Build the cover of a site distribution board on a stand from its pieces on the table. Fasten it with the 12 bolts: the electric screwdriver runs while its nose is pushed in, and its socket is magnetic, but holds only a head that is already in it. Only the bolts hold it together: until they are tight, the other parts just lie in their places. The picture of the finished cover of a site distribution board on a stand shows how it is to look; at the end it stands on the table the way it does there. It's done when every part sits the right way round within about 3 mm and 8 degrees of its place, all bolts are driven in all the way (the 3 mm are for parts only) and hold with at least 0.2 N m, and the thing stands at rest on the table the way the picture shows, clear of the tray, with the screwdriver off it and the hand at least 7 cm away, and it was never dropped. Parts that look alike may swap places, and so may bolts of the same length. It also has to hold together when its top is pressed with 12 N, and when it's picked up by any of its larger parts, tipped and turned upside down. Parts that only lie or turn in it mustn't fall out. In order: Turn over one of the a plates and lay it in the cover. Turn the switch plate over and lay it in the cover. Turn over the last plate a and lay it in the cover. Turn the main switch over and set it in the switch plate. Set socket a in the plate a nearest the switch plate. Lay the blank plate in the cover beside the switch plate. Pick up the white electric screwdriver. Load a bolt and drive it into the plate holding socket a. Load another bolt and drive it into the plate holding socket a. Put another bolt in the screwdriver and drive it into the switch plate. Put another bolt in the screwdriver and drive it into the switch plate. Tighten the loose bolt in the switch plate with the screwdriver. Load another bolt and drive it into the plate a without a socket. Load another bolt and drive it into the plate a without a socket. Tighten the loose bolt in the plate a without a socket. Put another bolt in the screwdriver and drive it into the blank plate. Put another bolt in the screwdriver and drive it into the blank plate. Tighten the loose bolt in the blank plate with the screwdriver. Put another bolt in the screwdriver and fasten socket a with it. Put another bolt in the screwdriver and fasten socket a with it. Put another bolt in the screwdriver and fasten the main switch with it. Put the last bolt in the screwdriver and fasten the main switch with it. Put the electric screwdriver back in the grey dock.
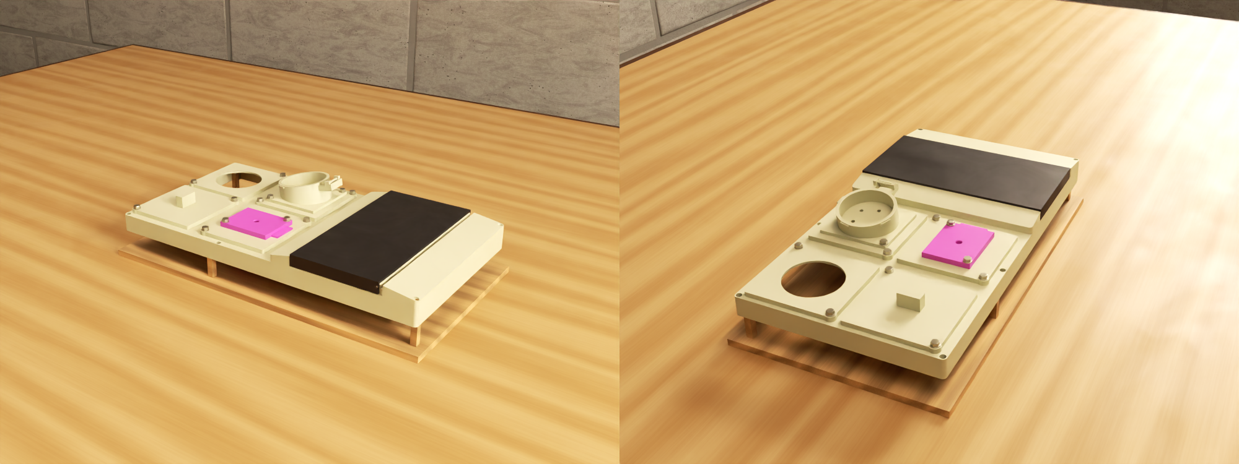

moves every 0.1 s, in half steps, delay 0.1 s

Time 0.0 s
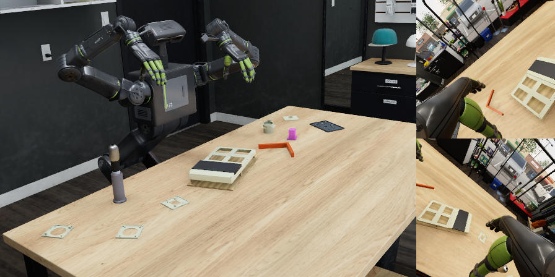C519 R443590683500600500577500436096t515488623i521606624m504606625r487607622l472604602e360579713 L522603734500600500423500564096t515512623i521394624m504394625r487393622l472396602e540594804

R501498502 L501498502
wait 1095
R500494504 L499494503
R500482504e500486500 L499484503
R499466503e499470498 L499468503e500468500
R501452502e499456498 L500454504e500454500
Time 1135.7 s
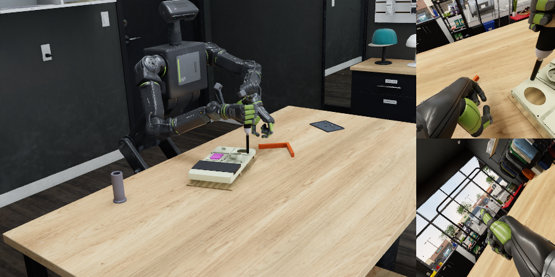C519 R545625696600493494494491401000t566595580i522534571m505529565r489528564l472540572e435658752 L544668729475593474415492553002t518465606i518441608m507456574r490460566l479461559e544617832

hold
hold
hold
hold
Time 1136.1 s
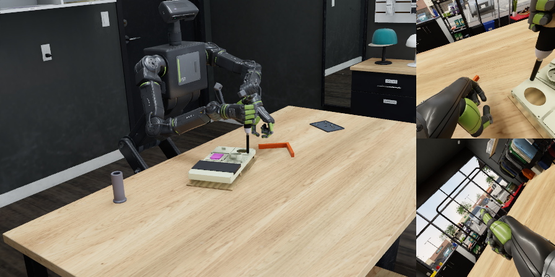C519 R545625696600493494494491401000t566595580i522534571m505529565r489528564l472540572e435658752 L544668729475593474415492553002t518465606i518441608m507456574r490460566l479461559e544617832

hold
hold
R499508503
hold
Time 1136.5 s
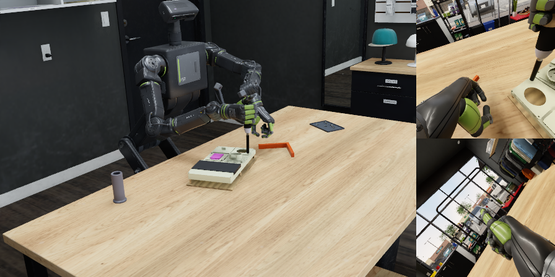C519 R545625696600493494494491401000t566595580i522534571m505529565r489528564l472540572e435658752 L544668729475593474415492553002t518465606i518441608m507456574r490460566l479461559e544617832

hold
hold
hold
hold
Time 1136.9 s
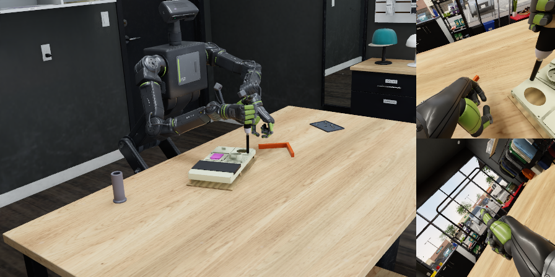C519 R545625696600493494494491401000t566595580i522534571m505529565r489528564l472540572e435658752 L544668729475593474415492553002t518465606i518441608m507456574r490460566l479461559e544617832

hold
hold
hold
hold
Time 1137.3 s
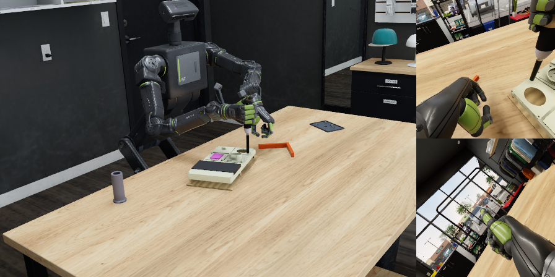C519 R545625696600493494494491401000t566595580i522534571m505529565r489528564l472540572e435658752 L544668729475593474415492553002t518465606i518441608m507456574r490460566l479461559e544617832

hold
hold
hold
hold
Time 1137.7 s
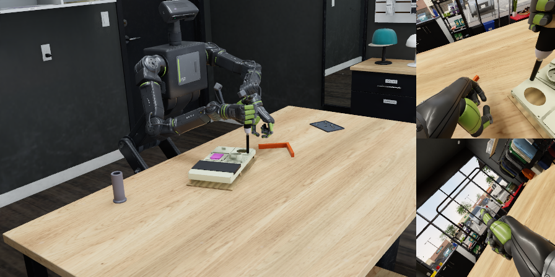C519 R545625696600493494494491401000t566595580i522534571m505529565r489528564l472540572e435658752 L544668729475593474415492553002t518465606i518441608m507456574r490460566l479461559e544617832

hold
hold
hold
hold
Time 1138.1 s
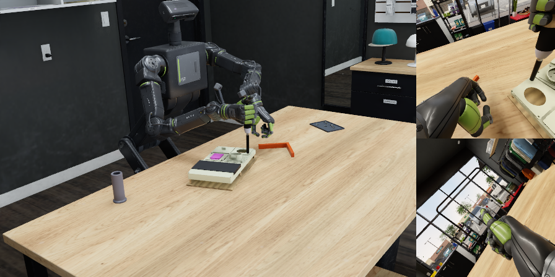C519 R545625696600493494494491401000t566595580i522534571m505529565r489528564l472540572e435658752 L544668729475593474415492553002t518465606i518441608m507456574r490460566l479461559e544617832

hold
hold
hold
hold
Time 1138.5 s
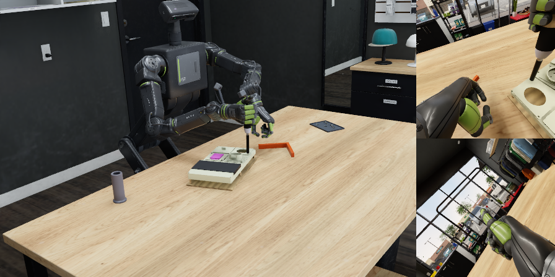C519 R545625696600493494494491401000t566595580i522534571m505529565r489528564l472540572e435658752 L544668729475593474415492553002t518465606i518441608m507456574r490460566l479461559e544617832

hold
hold
hold
hold
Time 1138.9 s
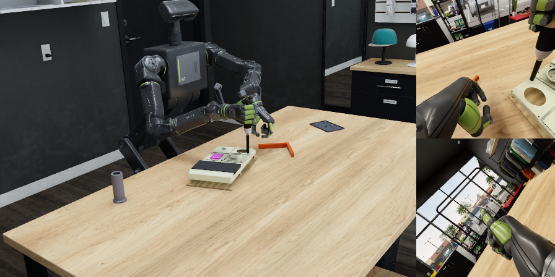C519 R545625696600493494494491401000t566595580i522534571m505529565r489528564l472540572e435658752 L544668729475593474415492553002t518465606i518441608m507456574r490460566l479461559e544617832

hold
hold
hold
hold
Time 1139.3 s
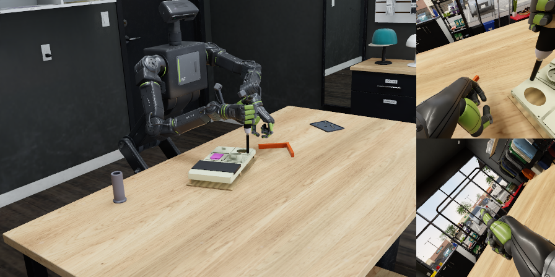C519 R545625696600493494494491401000t566595580i522534571m505529565r489528564l472540572e435658752 L544668729475593474415492553002t518465606i518441608m507456574r490460566l479461559e544617832

hold
hold
hold
hold
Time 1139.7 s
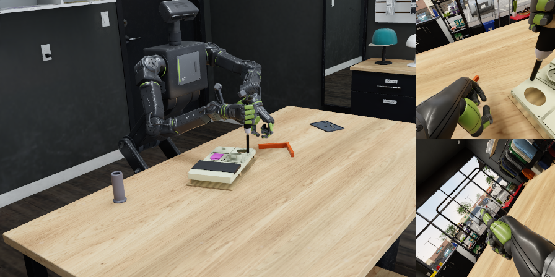C519 R545625696600493494494491401000t566595580i522534571m505529565r489528564l472540572e435658752 L544668729475593474415492553002t518465606i518441608m507456574r490460566l479461559e544617832

hold
hold
hold
hold
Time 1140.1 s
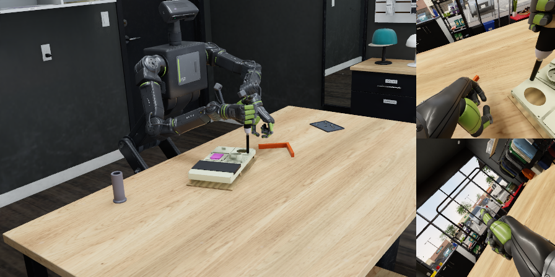C519 R545625696600493494494491401000t566595580i522534571m505529565r489528564l472540572e435658752 L544668729475593474415492553002t518465606i518441608m507456574r490460566l479461559e544617832

hold
hold
hold
hold
